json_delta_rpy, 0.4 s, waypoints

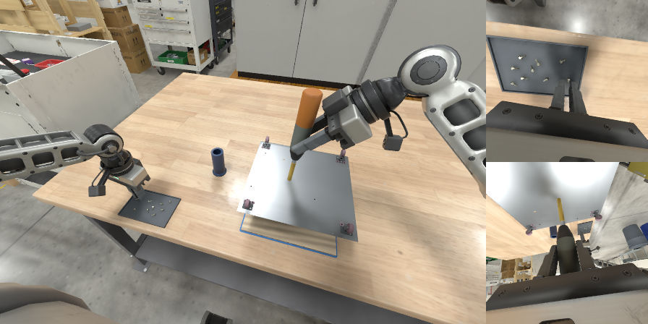R 454 -7 243, -3 68 -73, -100 -4 1, 34. L 363 413 15, 0 0 -100, 12 99 0, 10. Base. Head 16 46. Camera 118 22 508, 67 19 -72, 27 -96 0

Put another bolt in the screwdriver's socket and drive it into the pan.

{"right": {"position": {"x": 0.2, "y": -1.0, "z": -3.0}, "rotation": {"roll": -0.4, "pitch": -0.3, "yaw": 0.0}, "grip": 0.00}, "left": {"position": {"x": -0.4, "y": 0.0, "z": -0.4}, "rotation": {"roll": 0.0, "pitch": 0.0, "yaw": 3.3}}, "base": {"forward": 0.1, "left": 0.1, "turn_left": 0.0}, "head": {"pan": 0.2, "tilt": 0.0}}
